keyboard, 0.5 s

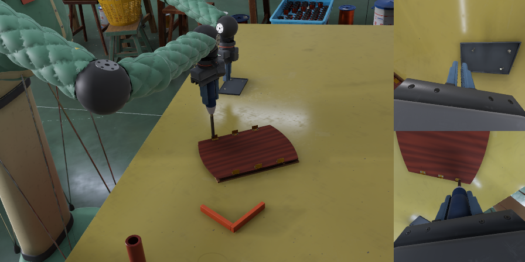R -19 707 1307, 0 100 3, -75 2 -66, 36. L 50 821 1681, -7 98 -17, 58 18 80, 9. Camera 1655, -5 54 84, 100 9 0

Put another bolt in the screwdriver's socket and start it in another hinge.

R> a1 x36 L> a5 f10 w23 i7 e15 l4
